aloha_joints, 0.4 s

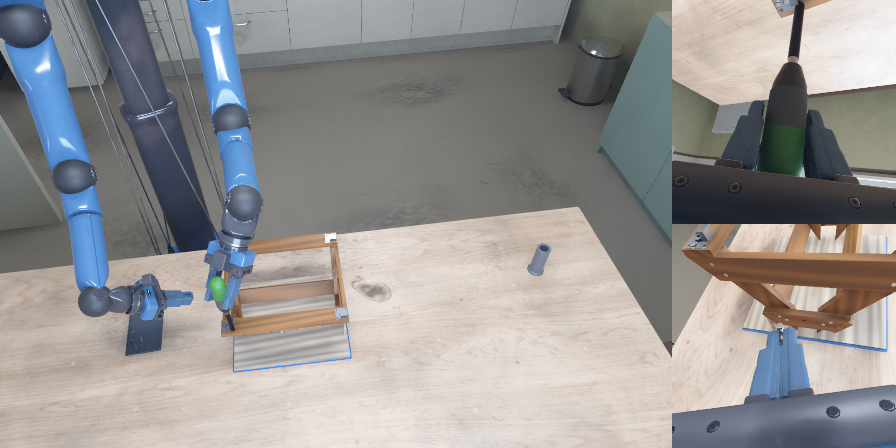R joints 10 27 46 55 -88 71, 558 -110 932, -1 83 -56, 100 0 -2, 2. L joints -14 39 62 27 -70 -43, 723 -44 1097, 38 -53 -76, 82 58 0, 38. Torso joints 832. Base. Camera 1428 -93 2051, -60 29 -74, 46 89 -3
[-0.247, 0.685, 1.086, 0.465, -1.229, -0.745, 0.40, 0.167, 0.463, 0.797, 0.960, -1.534, 1.246, 0.02, 0.832, 0.000, 0.000, 0.000]

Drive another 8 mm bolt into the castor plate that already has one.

[-0.248, 0.688, 1.070, 0.465, -1.220, -0.749, 0.30, 0.170, 0.486, 0.741, 1.020, -1.534, 1.193, 0.00, 0.832, 0.000, 0.000, 0.000]
